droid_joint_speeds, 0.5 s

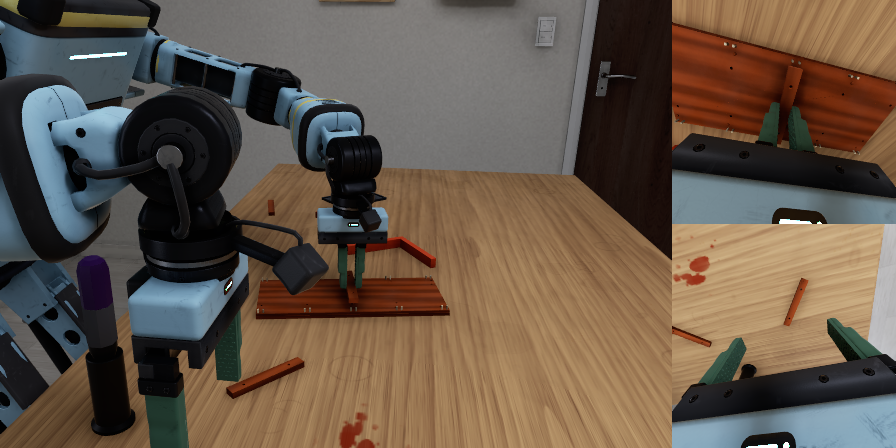R joints 78 66 -44 83 74 -100 11, 501 -520 152, 0 0 -100, 0 -100 0, 110. L joints 101 2 -94 59 -100 79 -21, 565 -7 36, 0 0 -100, -98 -19 0, 14. Torso joints 420. Base. Camera 646 -875 431, -12 94 -32, 99 13 1

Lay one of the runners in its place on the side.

[0.00, 0.00, 0.00, 0.00, 0.00, 0.00, 0.00, 0.00, -0.01, 0.00, 0.00, -0.01, 0.00, -0.01, -0.01, 1.00, 0.000, 0.000, 0.000, 0.000]
